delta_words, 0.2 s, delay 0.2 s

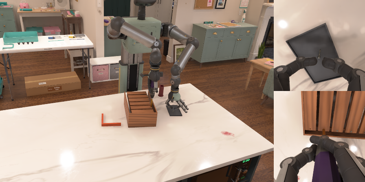R 149 725 1411, 2 100 -5, -27 5 96, 23, tips 0 -10 144, 23 -9 141, 0 31 146, -23 -9 141. L 329 939 1544, 6 100 -2, -92 6 39, 8, tips 0 14 128, 23 -102 129, 0 -12 130, -23 -102 129. Base. Camera 1729, 2 46 89, 100 -5 0

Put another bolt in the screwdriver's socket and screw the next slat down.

R down 7 away 1 tipaway 0 close 15t500525485i500500500m500464486r500500500 L right 0 tipaway 0 open 1t500500500i500501500m500500500r500501501 B500500500
